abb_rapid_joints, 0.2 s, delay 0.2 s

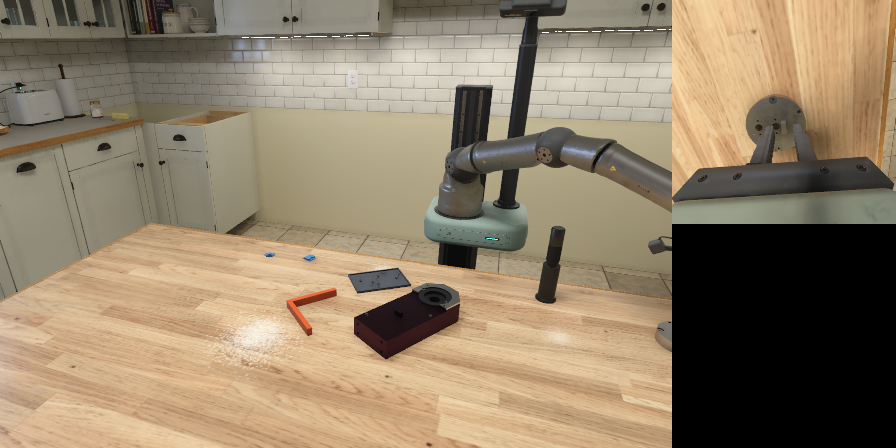R joints -40 64 18 44 -18 74 -31, 530 513 59, -1 0 -100, -99 10 1, 26. Torso joints 430. Base. Camera 1518 95 608, -87 -32 -38, -34 94 -2
MoveAbsJ [-39.6,64.4,18.5,44.2,-17.6,73.6,-31.1], vmax, fine, tool0;
g_MoveTo 26.4;
Set_torso [430.0];
Set_base [0.0,0.0,0.0];

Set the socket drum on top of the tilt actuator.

MoveAbsJ [-39.8,65.0,18.4,44.1,-17.6,72.9,-31.0], vmax, fine, tool0;
Set_base [0.0,-0.1,0.0];
